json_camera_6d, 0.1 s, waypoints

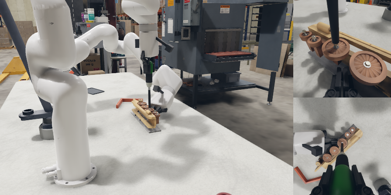R 10 -129 1053, 2 96 29, -43 27 -86, 34. L 29 81 1159, -48 62 -62, -85 -14 51, 3. Camera 1201, -1 -96 -29
{"right": {"position": [0.010, -0.129, 1.053], "rotation": [0.903, 0.105, -0.417, -0.429, 0.267, -0.863], "gripper": 0.034}, "left": {"position": [0.029, 0.081, 1.159], "rotation": [-0.232, -0.768, -0.597, -0.847, -0.141, 0.512], "gripper": 0.003}}

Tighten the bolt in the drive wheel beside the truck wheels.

{"right": {"position": [0.010, -0.128, 1.054], "rotation": [0.908, 0.103, -0.405, -0.418, 0.267, -0.868], "gripper": 0.000}, "left": {"position": [0.028, 0.085, 1.160], "rotation": [-0.235, -0.758, -0.609, -0.850, -0.143, 0.507], "gripper": 0.006}}
